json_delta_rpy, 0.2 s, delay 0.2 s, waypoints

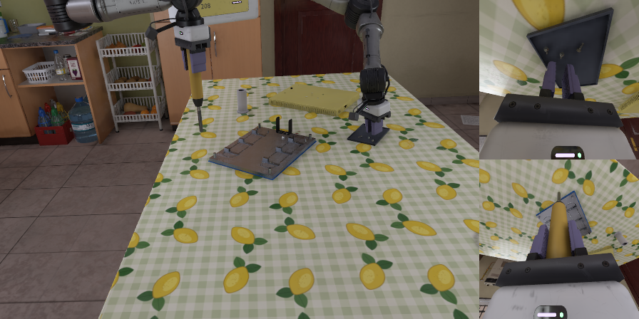R 480 -270 323, 0 0 -100, -99 -12 0, 31. L 570 302 34, 0 17 -98, -100 0 0, 15. Base. Camera 1434 -613 571, -80 38 -47, 46 89 -6

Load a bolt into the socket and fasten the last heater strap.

{"right": {"position": {"x": -0.7, "y": 0.0, "z": 1.4}, "grip": 0.00}, "left": {"position": {"x": 1.8, "y": -0.9, "z": -8.0}, "rotation": {"roll": 0.1, "pitch": -0.1, "yaw": -0.5}, "grip": 0.09}, "base": {"forward": -0.5, "left": 0.4, "turn_left": 0.0}}
